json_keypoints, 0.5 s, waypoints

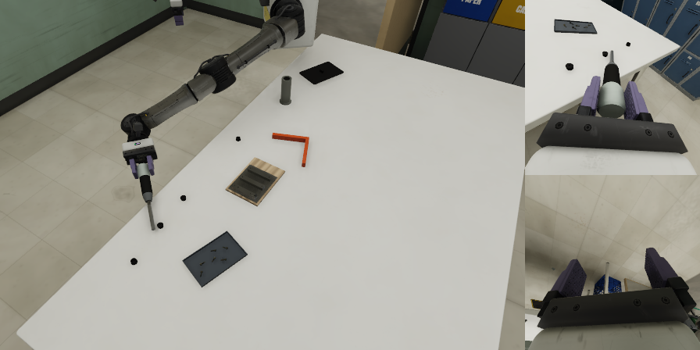R 490 -246 88, 0 0 -100, 0 -100 0, 94. L 597 746 60, -16 97 -21, 99 16 0, 38. Base. Camera 340 1532 865, -10 -66 -74, -99 15 0
{"right": {"points": [489.3, -245.9, 207.8, 489.8, -189.4, 87.6, 489.9, -303.4, 88.0]}, "left": {"points": [615.6, 629.8, 85.5, 625.3, 750.2, 60.4, 568.4, 741.0, 60.2]}, "base": [0.0, 0.0, 0.000]}

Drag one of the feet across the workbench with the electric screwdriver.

{"right": {"points": [489.3, -244.6, 207.4, 489.7, -187.9, 87.3, 489.8, -301.9, 87.6]}, "left": {"points": [561.9, 622.0, 82.7, 531.8, 736.0, 57.9, 512.0, 728.9, 57.9]}}
